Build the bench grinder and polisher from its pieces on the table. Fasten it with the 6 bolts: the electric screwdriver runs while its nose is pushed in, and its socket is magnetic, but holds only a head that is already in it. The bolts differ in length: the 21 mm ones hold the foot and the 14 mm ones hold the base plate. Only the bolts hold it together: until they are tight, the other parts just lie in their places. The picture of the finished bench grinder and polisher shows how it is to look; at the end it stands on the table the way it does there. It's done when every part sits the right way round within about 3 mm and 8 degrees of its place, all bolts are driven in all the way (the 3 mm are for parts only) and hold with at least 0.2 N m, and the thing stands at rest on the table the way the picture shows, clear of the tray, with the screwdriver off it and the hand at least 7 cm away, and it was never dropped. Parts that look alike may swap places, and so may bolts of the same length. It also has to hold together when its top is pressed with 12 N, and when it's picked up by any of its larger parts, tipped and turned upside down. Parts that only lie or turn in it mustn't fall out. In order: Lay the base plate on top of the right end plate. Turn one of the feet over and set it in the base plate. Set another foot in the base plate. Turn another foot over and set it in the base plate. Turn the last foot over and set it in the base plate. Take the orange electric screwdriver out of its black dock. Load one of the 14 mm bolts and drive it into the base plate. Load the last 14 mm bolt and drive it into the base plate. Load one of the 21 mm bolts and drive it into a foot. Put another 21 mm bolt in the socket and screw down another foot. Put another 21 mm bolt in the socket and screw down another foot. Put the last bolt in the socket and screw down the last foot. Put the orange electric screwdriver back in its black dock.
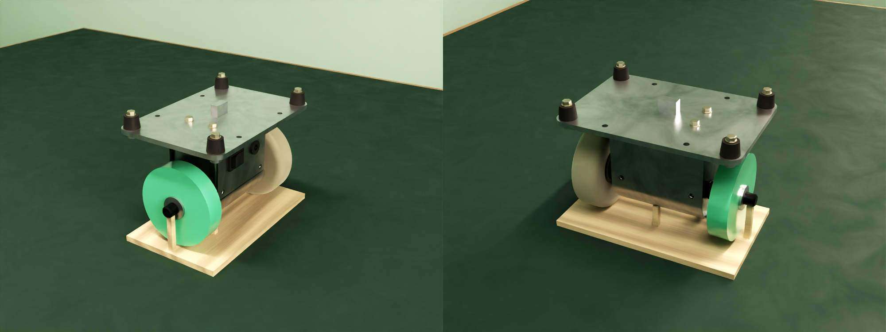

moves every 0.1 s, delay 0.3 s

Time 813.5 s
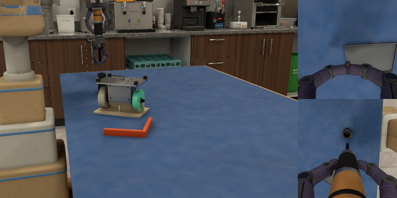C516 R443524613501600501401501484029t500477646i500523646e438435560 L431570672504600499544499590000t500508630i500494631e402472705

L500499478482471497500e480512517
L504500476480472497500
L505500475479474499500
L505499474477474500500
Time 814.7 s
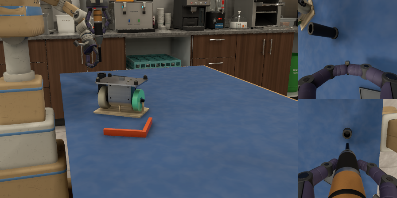C516 R443523613501600501401501484029t500477646i500523646e438435560 L430569645531574441433561542000t500508630i500494631e375492723

Ri500466483 L506501474471485512500
L505502474471487512500
L506503474471489513500
L507503473470490514500
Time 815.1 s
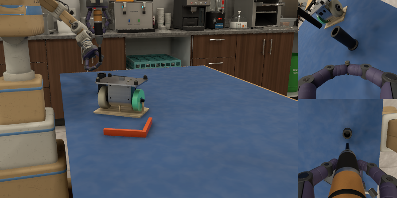C516 R443523613501600501401501484029t500477646i500523646e438435560 L434569634538552423418557498000t500508630i500494631e371502720

L507503474471492515500
L506502475472495514500
L505501478476497512500
L503499482482498509500
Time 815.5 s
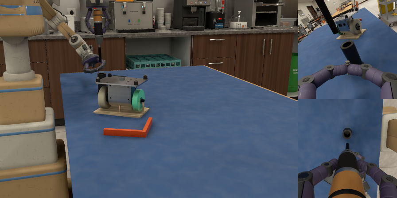C516 R443523613501600501401501484029t500477646i500523646e438435560 L437569623543525413411531465000t500508630i500494630e369516711

L501499489489499506500
L501499494
L501499495499499500500
L502498493
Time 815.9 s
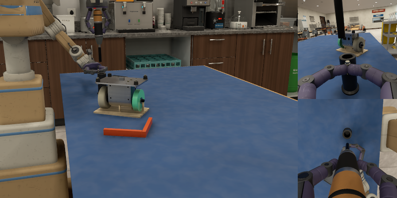C516 R443523613501600501401501484029t500477646i500523646e438435561 L440569616543503410410503457000t500508630i500494630e369527698

L503498491
L504498491
L503499494
L501499496
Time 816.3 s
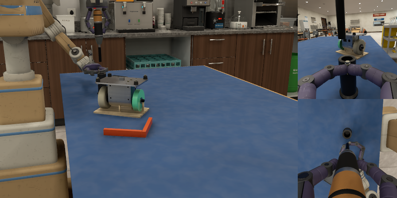C516 R443523613501600501401501484029t500477646i500523646e438435561 L441569614544501410410501456000t500508630i500494630e369528695

L500499497
L500499497
hold
L499499498
